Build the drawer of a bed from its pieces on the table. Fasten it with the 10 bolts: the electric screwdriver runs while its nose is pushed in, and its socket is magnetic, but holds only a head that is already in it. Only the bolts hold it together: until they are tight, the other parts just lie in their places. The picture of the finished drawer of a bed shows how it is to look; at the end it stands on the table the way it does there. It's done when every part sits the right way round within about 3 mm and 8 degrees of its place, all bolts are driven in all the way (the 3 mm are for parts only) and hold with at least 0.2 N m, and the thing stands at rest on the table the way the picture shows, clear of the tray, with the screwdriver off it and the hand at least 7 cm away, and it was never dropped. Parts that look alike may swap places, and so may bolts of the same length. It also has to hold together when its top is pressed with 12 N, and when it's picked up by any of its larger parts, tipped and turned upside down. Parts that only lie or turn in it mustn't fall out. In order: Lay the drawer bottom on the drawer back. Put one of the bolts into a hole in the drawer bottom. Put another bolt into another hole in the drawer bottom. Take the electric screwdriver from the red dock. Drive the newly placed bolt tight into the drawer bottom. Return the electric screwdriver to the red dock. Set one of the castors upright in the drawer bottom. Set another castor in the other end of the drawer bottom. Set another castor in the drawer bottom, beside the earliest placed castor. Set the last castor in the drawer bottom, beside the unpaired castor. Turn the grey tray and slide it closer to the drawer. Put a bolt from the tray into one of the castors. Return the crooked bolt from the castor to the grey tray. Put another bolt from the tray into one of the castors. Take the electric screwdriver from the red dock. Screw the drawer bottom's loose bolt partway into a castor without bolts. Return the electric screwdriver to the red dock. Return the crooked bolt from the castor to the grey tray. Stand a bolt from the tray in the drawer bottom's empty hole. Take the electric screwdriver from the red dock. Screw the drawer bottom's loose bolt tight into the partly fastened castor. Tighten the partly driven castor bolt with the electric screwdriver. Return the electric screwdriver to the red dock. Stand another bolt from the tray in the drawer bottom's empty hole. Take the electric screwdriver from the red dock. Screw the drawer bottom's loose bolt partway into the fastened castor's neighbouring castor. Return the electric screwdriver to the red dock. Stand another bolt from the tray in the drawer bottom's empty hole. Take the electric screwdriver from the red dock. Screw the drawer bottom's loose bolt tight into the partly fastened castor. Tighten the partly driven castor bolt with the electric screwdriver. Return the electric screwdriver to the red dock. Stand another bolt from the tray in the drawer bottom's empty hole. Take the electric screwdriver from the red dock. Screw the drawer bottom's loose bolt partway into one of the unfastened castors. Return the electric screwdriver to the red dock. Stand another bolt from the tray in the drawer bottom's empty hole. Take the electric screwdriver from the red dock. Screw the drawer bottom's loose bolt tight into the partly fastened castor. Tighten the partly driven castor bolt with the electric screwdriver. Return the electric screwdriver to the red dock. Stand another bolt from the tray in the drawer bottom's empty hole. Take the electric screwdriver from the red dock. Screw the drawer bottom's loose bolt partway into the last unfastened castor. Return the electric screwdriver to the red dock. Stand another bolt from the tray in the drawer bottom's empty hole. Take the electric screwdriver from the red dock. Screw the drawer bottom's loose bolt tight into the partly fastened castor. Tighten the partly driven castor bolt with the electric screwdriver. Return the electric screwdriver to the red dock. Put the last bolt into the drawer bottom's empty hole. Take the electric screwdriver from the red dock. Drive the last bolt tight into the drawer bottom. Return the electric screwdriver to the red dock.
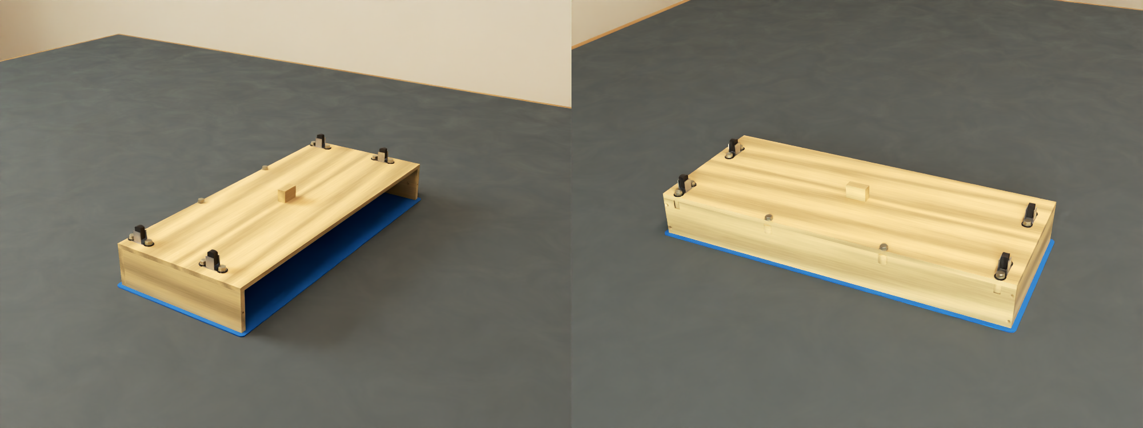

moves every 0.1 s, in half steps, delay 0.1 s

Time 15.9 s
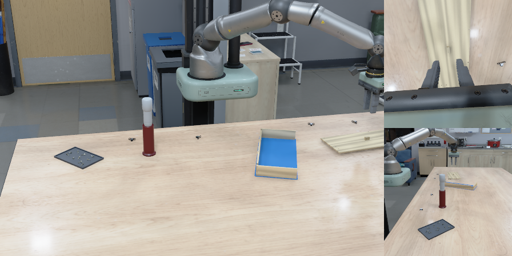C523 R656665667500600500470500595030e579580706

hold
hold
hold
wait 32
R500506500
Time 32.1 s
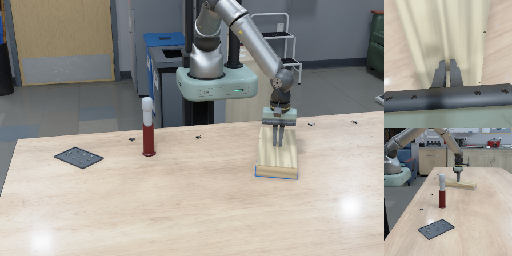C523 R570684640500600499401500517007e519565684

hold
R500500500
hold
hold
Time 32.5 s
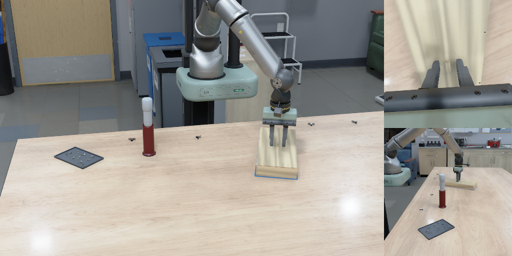C523 R571684639500600499401500517030e519565684

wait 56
R500498500
R500482500
R501462502500500500506
R504438502503504500500
R506420501503508500500
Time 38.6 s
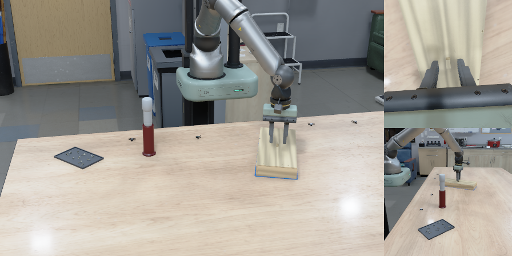C523 R571678640500600500402500517036e518561687

R501408502504512499500e482464528
R496402501509518498500
R483404501512526495500
R473408502513530494500
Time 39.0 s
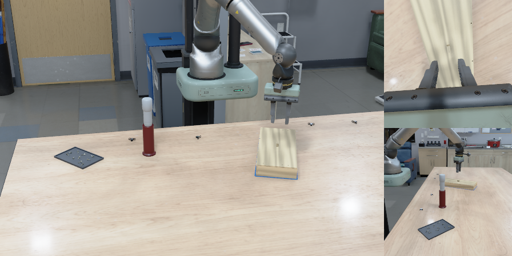C523 R570657640502600504404500529036e513552694

R458418503515532496500
R447428502513532494500
R436442504512532493500e453478528
R423458504514532491500
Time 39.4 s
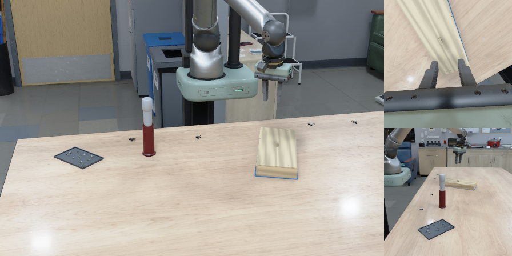C523 R560640640508599512414501552036e505546701

R414474503514534491500
R412482503511534491500
R410488501510532490500
R410494501510532490500
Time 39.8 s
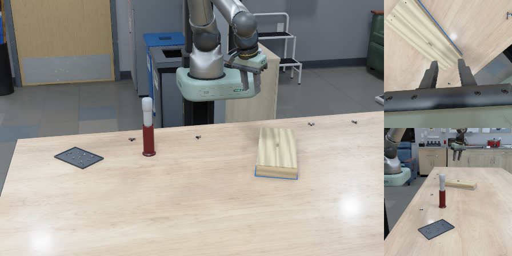C523 R542634641519597518430501572036e495542707

R409498503510532490500e449498524
R409498505508532488500
R407500507508532488500
R410500507507532486500
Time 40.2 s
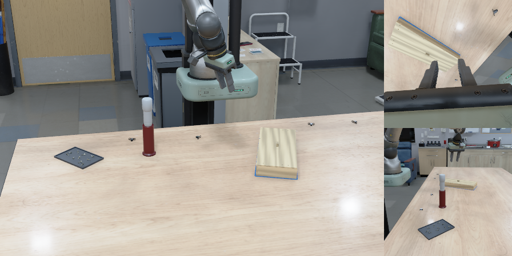C523 R521633642532593518450501587036e484542713

R410500507507532486500
R408498508505532488500e452506527
R409498505504532486500
R407500504504534486500
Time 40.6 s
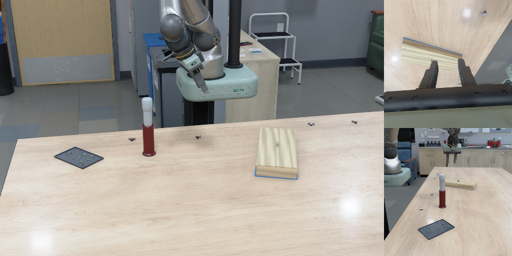C523 R501633643545588512473500596036e474543718

R407502504501534486500
R410502507501532486500
R410500507501532486500
R410500504499532486500
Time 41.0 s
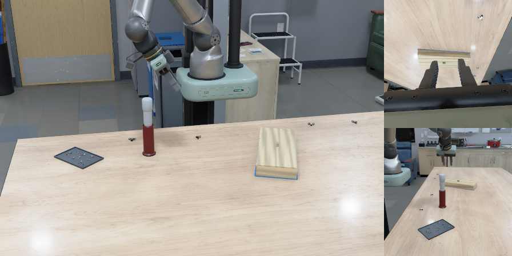C523 R481633644556583501498500600036e465545723

R410498504497532487500e455516530
R410498504497532487500
R409498505497532487500
R407500507497534487500
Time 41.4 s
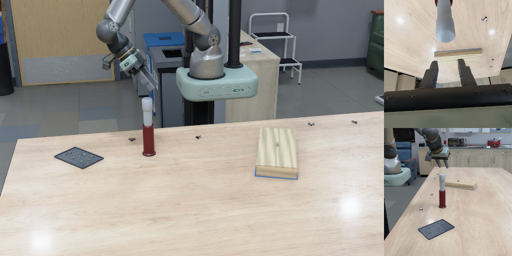C523 R461632645563576484523501597036e455549729

R406500505494534487500
R407500507494532487500
R409500505494532487500e460528530
R409500505493532488500
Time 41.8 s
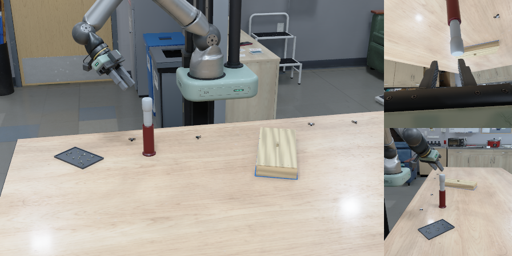C523 R440632646564569466547500588036e447555735

R407504507491532489500
R410508507491534489500
R411518506491534489500
R410526504490534490500
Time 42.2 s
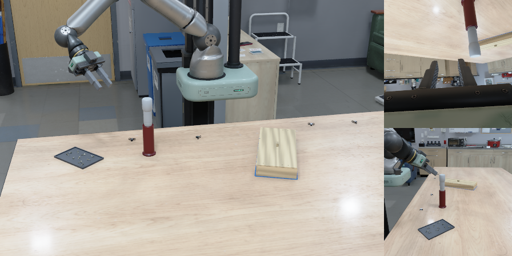C523 R422633647560561448565500576036e441559739

R417542503488532492500
R429558505488532492500
R442570501486534493500e461550535
R453576500486534493500
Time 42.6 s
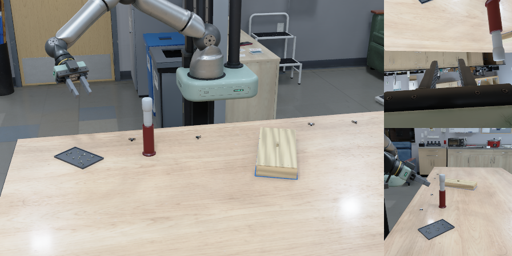C523 R402644647547551428584500555036e431572746

R467584501488534495500
R482594500489532496500
R493598501489526496500
R502600499490520498500
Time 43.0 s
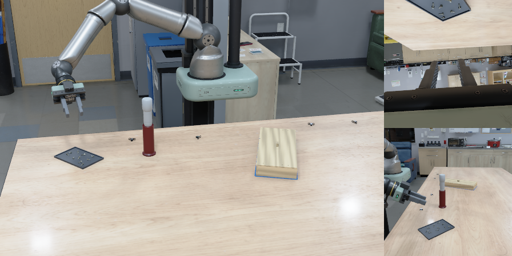C523 R396663647530542414594501533036e424585753

R504592499494514499500
R501576502497508500500e483566517
R500558503
R500540503500502500500
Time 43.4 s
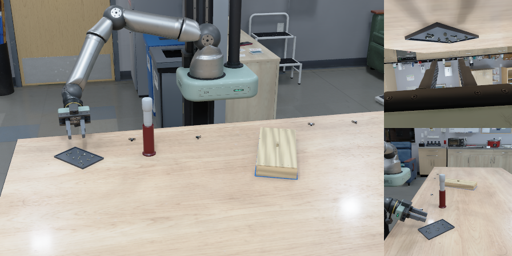C523 R396682647522538410597501525036e419600756

R500522500
hold
hold
hold
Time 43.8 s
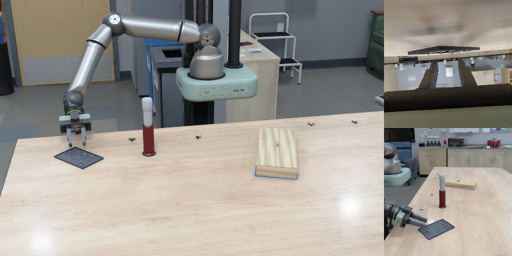C523 R396686647522538410597501524036e419602756

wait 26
R500502500500500500476
R501510494
R503520487500498500500
R503524487
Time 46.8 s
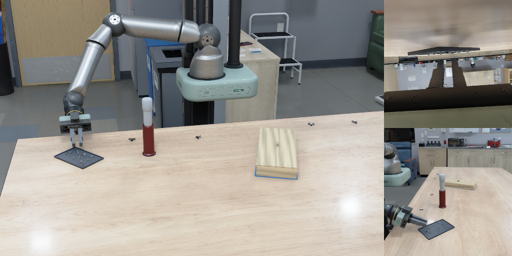C523 R396687647522538410597501524012e419603756

R502520493
R499514498
R500508500
hold
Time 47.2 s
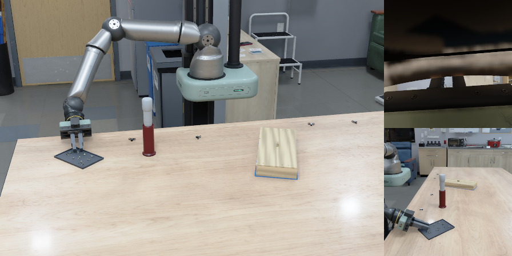C523 R396691645523538410597501525012e419606753

hold
R500508500
hold
hold
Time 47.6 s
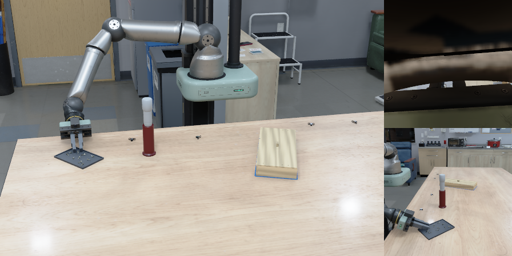C523 R397691645523537410597501525012e419607753

hold
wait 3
R501508502503500500488
hold
hold
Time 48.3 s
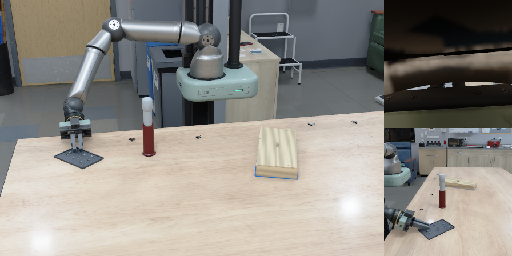C523 R397691645523537410597501525006e419607754

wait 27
R501498502
R500478503
R500450500
R500426497503496500500
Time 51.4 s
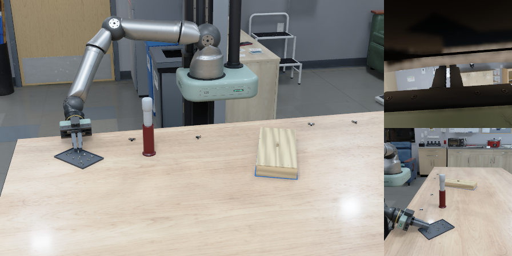C523 R397687645522538410597501525006e419602754

R499412496504494502500
R499402496508492504500
R499398498511488504500
R500396497514486504500
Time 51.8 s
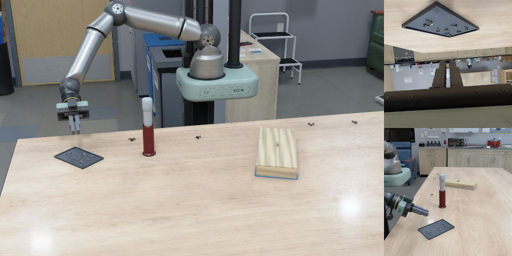C523 R396667645526543413596501529006e425583751

R503398497515486503500
R512398498517484504500
R517400499516484507500e545432479
R527402498515484509500
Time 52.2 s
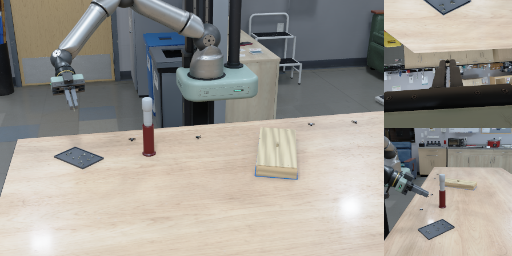C523 R397648644533552421592501539006e433569745

R539410497514486507500
R559420493515484506500
R575434490516484507500
R586452488516484510500
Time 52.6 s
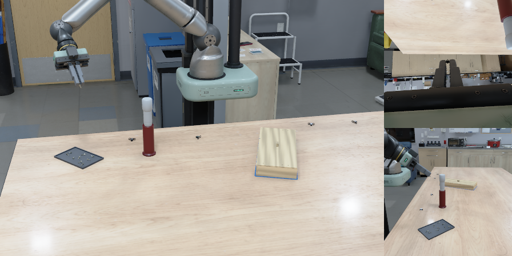C523 R407628644538563432587501549006e444555742

R595470486515484509500
R601484487515484509500
R604494487513484510500e555462491
R604498487513484510500
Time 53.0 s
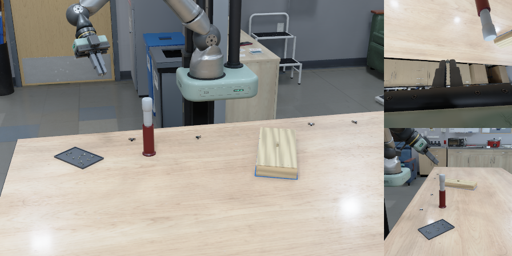C523 R430620641540574446580501560006e461542738

R604498487515484511500
R606498487515484511500
R606498490512484511500
R603502490512486511500
